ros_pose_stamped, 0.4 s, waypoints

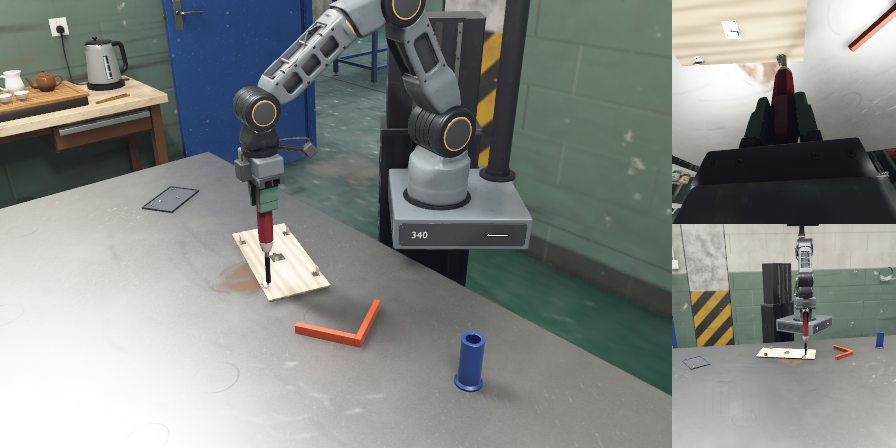R 289 -372 973, 0 0 -100, 84 55 0, 28. Base. Camera 1337 -185 1477, -88 -4 -47, -3 100 -2
pose: {position: {x: 0.2886, y: -0.3716, z: 0.9728}, orientation: {x: -0.476, y: -0.879, z: 0.001, w: 0.000}}
gripper: {position: 0.0284}
base: {forward: 0.0000, left: 0.0000, turn_left: 0.000}

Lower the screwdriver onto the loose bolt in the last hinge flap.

pose: {position: {x: 0.2994, y: -0.3697, z: 0.9898}, orientation: {x: -0.476, y: -0.879, z: 0.000, w: 0.004}}
gripper: {position: 0.0000}
base: {forward: -0.0001, left: 0.0000, turn_left: 0.000}
